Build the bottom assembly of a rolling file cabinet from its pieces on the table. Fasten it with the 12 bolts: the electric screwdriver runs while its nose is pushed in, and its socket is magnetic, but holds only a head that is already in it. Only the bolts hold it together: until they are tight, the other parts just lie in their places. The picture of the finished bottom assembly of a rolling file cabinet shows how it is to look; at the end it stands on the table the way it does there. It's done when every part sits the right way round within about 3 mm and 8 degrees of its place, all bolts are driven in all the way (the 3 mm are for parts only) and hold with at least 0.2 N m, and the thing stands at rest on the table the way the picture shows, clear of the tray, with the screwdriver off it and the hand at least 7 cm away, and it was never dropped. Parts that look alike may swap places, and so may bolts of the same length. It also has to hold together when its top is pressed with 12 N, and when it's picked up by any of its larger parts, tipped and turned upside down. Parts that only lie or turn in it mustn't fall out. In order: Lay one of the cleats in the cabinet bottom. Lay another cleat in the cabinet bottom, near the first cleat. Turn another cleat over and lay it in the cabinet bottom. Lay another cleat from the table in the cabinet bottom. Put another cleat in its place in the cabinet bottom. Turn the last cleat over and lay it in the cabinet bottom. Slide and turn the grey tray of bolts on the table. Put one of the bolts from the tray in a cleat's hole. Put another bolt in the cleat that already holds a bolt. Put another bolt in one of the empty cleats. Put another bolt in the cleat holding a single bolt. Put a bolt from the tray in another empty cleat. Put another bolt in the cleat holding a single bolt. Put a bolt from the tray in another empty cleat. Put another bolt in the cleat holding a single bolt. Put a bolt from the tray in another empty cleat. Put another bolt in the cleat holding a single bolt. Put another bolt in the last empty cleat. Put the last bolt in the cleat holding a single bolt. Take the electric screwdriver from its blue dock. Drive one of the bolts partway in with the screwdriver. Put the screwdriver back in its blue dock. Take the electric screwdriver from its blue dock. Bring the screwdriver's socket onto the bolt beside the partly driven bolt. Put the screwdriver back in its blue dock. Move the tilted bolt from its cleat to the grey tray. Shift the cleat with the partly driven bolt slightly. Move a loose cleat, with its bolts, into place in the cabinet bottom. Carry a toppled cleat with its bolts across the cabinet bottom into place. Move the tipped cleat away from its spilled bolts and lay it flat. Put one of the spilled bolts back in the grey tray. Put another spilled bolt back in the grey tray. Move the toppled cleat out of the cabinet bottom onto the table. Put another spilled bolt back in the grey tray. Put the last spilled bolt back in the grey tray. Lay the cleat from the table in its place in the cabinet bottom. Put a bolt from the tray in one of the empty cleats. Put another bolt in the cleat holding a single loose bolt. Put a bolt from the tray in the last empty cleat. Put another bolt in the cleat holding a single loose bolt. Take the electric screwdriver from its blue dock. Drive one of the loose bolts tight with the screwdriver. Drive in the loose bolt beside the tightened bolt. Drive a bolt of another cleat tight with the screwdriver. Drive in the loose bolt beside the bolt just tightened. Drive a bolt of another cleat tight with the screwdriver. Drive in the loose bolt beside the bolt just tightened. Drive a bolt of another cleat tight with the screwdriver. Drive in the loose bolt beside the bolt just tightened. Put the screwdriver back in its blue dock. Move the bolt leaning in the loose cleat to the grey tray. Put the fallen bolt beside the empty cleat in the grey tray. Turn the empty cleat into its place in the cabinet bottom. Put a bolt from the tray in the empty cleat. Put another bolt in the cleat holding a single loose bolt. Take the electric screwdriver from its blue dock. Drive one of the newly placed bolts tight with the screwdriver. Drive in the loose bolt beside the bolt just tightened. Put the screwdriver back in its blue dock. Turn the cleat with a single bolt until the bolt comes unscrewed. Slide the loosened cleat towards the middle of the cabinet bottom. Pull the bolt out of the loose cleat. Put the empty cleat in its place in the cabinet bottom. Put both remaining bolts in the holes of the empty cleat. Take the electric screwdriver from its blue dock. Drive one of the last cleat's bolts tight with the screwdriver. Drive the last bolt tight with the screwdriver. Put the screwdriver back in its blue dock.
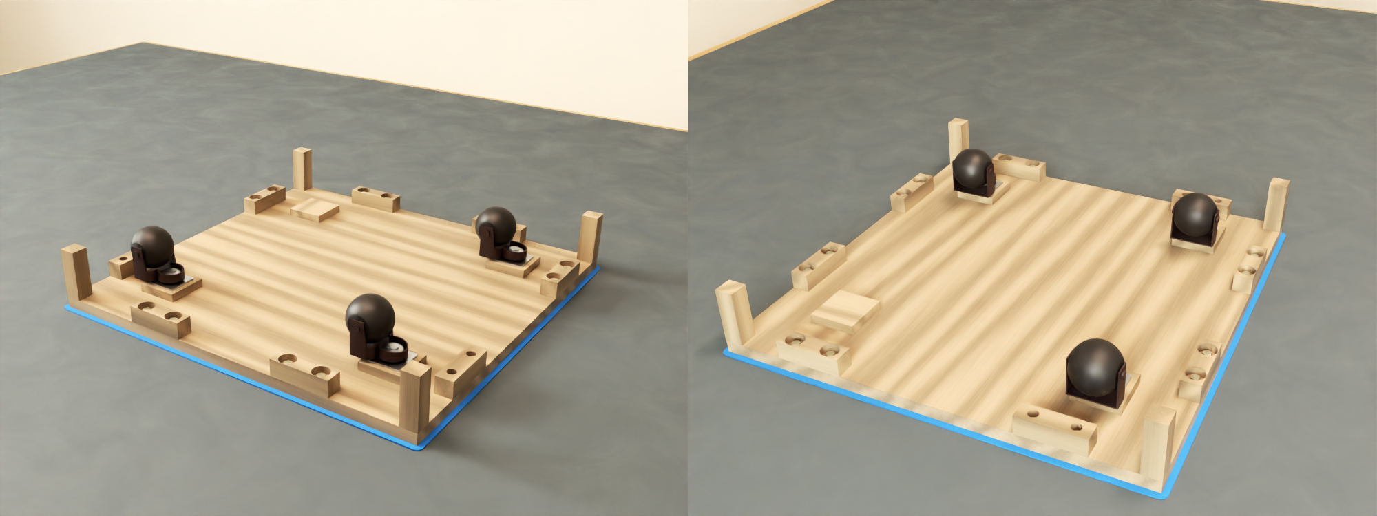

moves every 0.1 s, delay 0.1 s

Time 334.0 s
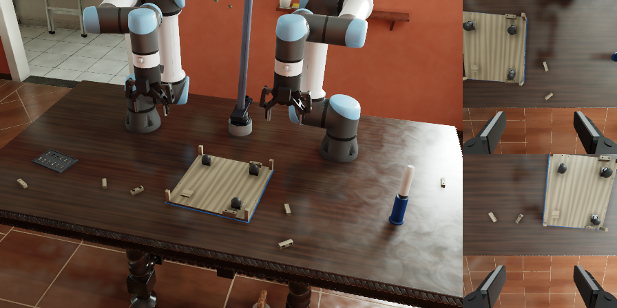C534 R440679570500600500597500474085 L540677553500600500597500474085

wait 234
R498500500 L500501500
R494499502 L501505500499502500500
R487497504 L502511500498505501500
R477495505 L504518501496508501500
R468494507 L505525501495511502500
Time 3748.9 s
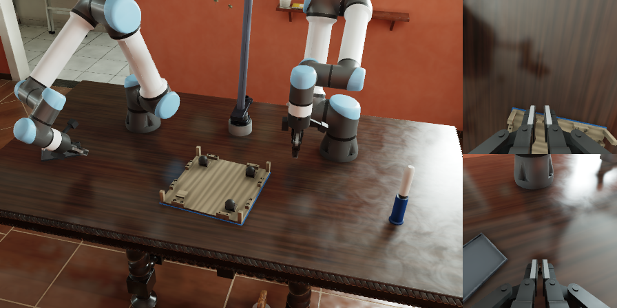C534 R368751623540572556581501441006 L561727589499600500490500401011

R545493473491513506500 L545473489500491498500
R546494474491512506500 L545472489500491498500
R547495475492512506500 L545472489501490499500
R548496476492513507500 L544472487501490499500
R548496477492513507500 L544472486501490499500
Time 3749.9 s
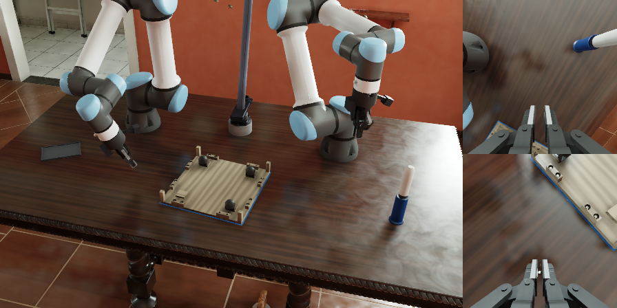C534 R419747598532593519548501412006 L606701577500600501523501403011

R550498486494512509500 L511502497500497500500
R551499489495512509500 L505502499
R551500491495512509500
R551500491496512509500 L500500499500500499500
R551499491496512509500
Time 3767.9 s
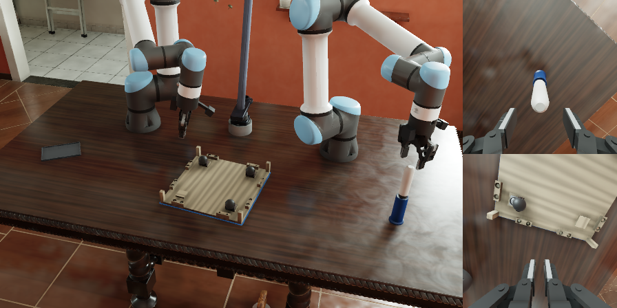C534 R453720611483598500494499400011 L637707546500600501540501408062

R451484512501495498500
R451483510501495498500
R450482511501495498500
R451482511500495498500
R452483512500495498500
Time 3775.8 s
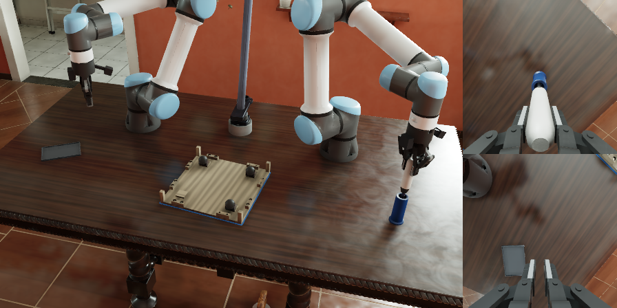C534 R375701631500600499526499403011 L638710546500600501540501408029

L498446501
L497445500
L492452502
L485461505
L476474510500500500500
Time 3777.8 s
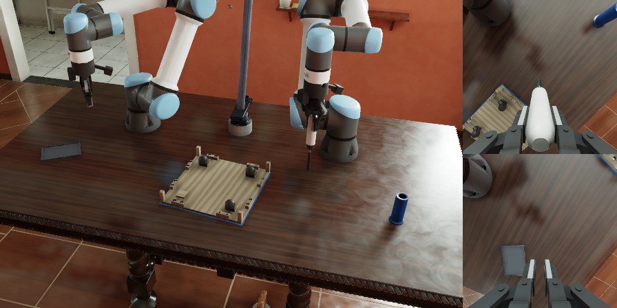C534 R375701631500600499526499403011 L560696581501600500540500408029

L453513520
L453513521
L455515520
L458519519
L465521516
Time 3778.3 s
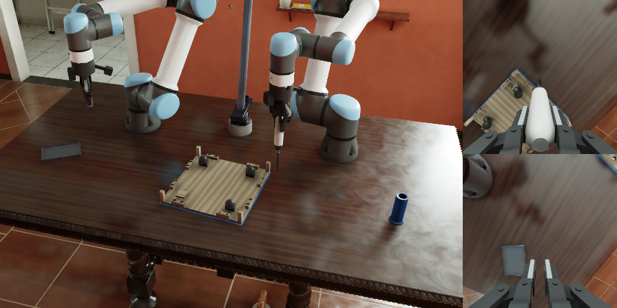C534 R375701631499600499526499403011 L536705593502600500540500408029

L473520511
L481517506
L489513503
L494508501
hold
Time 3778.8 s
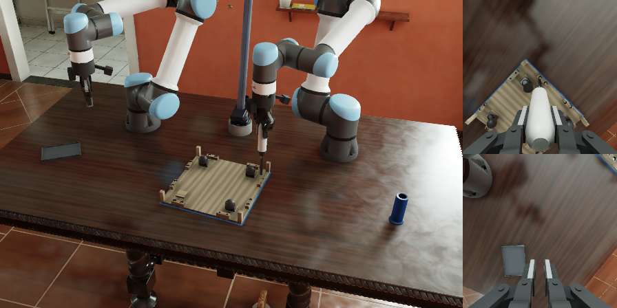C534 R375701631500600499526499403011 L527714596501600500540500408029

hold
hold
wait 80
L501499500
L503500500
L504502500
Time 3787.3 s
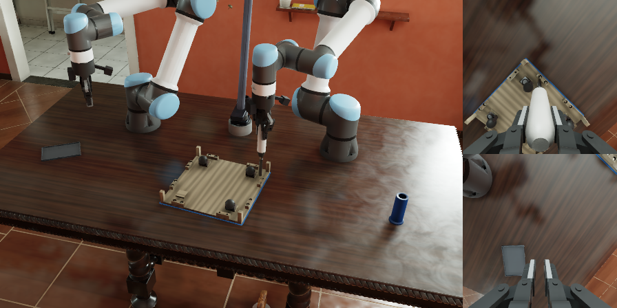C534 R375701631500600499526499403011 L527714596501600500540500408029

L504503499
L504503499
L502502500
L500501500
L499501500
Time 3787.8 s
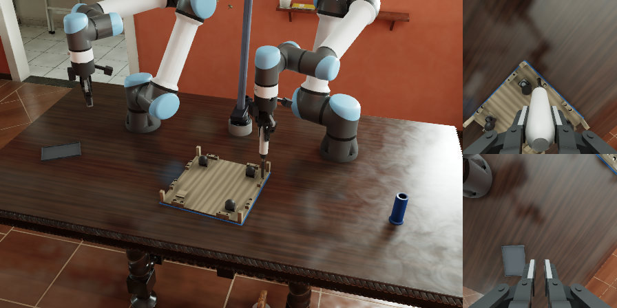C534 R375701631500600499526499403011 L529716596501600500540500408029

L500502500
L500502501
hold
L500501501
hold
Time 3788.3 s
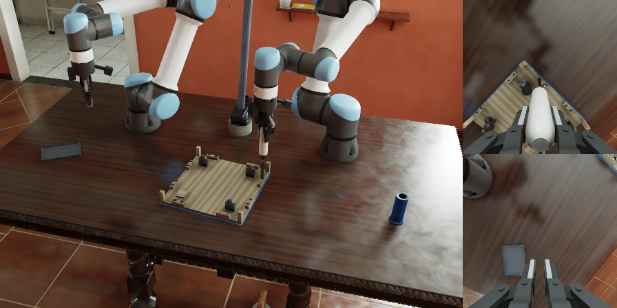C534 R375701631500600499526499403011 L529717596501600500540500408029

L501501501
hold
hold
hold
hold
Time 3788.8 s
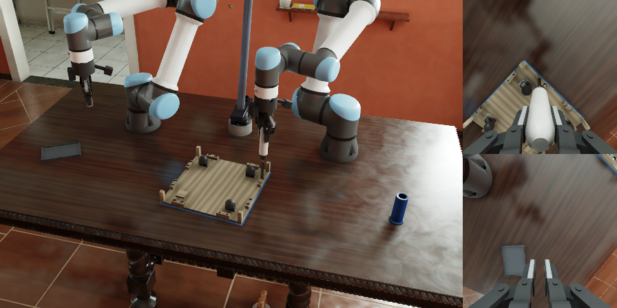C534 R375701631500600499526499403011 L529717596500600500540500408029

hold
hold
hold
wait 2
L501502501
hold
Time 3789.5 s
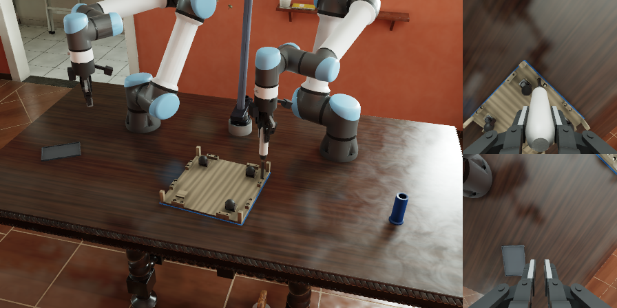C534 R375701631500600499526499403011 L529717596500600500540500408029

hold
hold
hold
hold
hold
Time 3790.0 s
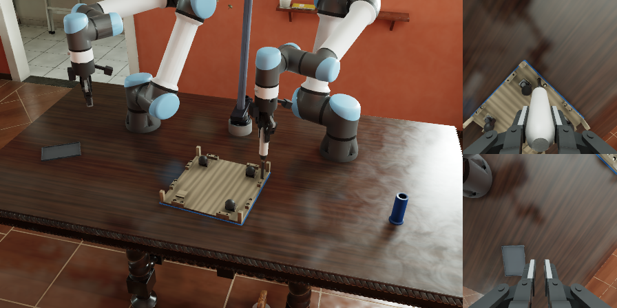C534 R375701631500600499526499403011 L529717596500600499540500408029

hold
hold
L501501501
hold
hold
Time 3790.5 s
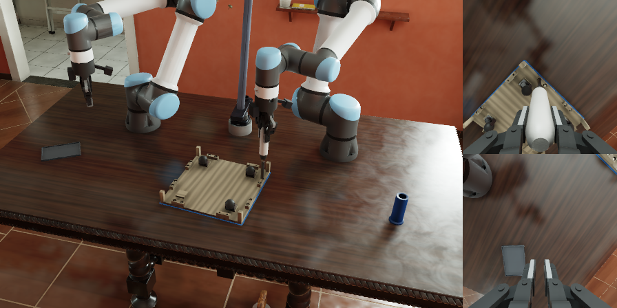C534 R375701631500600499526499403011 L529717597500600500540500408029

hold
hold
hold
hold
hold
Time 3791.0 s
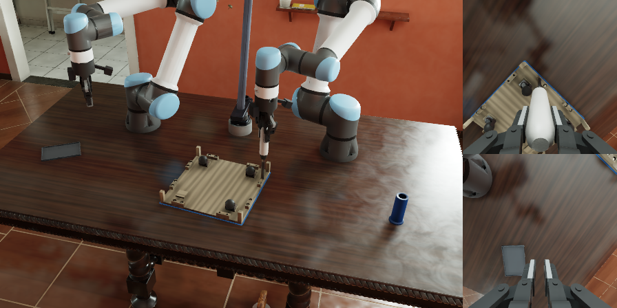C534 R375701631500600499526499403011 L529717597500600500540500408029

hold
hold
hold
hold
hold
hold
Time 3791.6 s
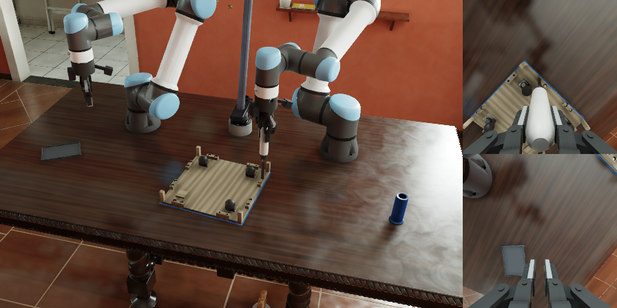C534 R375701631500600499526499403011 L529717597500600500540500408029

hold
hold
hold
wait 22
L500503500
L500506500
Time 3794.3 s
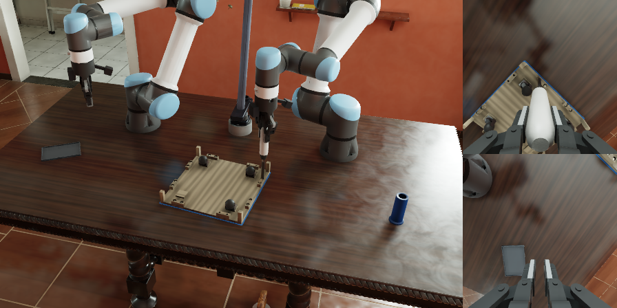C534 R375701631500600499526499403011 L529717596500600500540500408029

L500506500
hold
hold
L501504501
L501505501
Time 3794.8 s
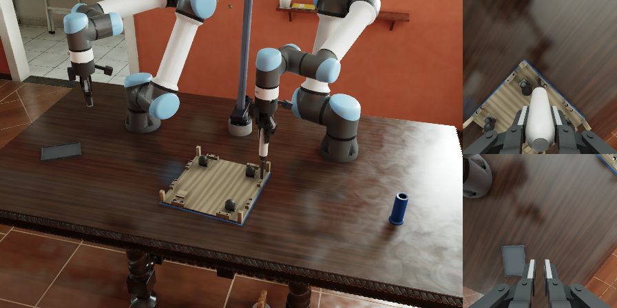C534 R375701631500600499526499403011 L529718596499600500540500408029

hold
hold
L501504500
hold
L501504500
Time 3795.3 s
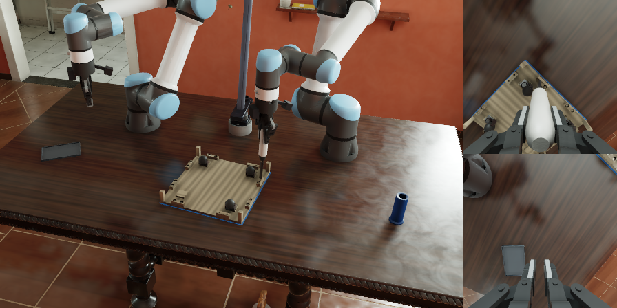C534 R375701631500600499526499403011 L529718597499600501540501408029

hold
L501505500
hold
hold
hold
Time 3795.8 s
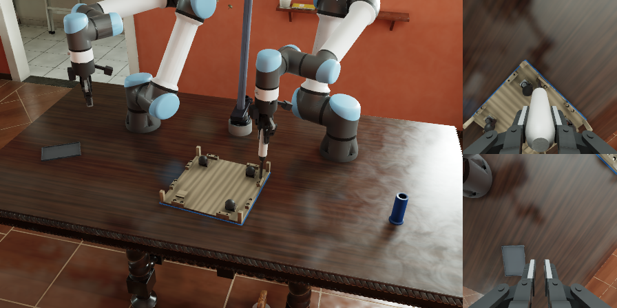C534 R375701631500600499526499403011 L529718597499600501539501408029

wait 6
L502504500
L502501500
L501498499
L501496499
L501495499
hold
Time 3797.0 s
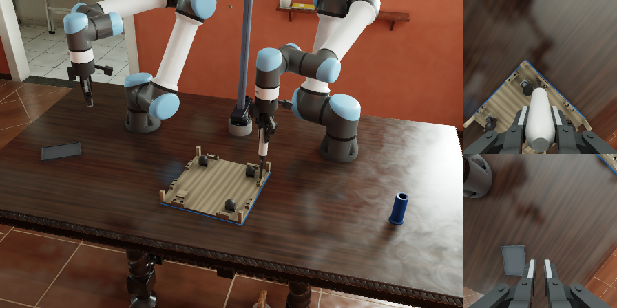C534 R375701631500600499526499403011 L529717596500600501540501408029

hold
hold
hold
hold
hold
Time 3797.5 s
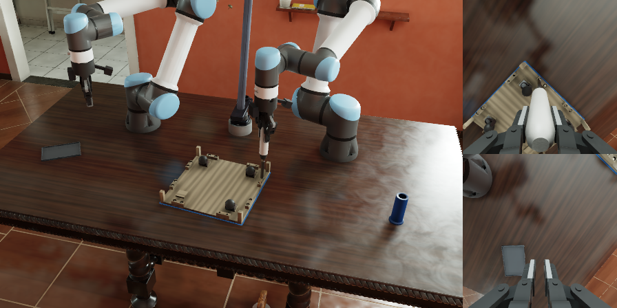C534 R375701631500600499526499403011 L529717596501600500540500408029

hold
hold
hold
hold
hold
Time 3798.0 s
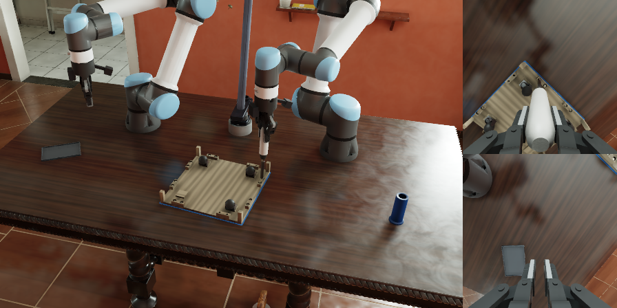C534 R375701631500600499526499403011 L529716596501600500540500408029

hold
hold
hold
hold
hold
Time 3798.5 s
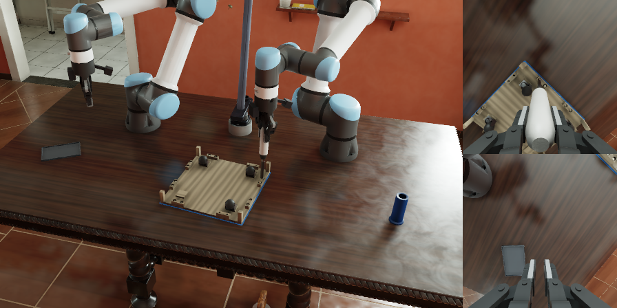C534 R375701631500600499526499403011 L529716596501600500540500408029

hold
hold
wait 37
L499495500
L498490500
L497489499
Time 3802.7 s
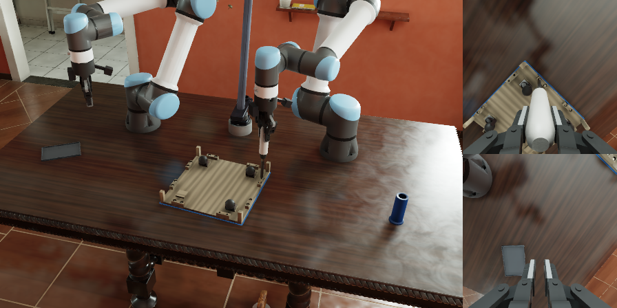C534 R375701631500600499526499403011 L529715596501600500540500408029

L496492499499500500500
L497496500
hold
hold
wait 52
L499499498
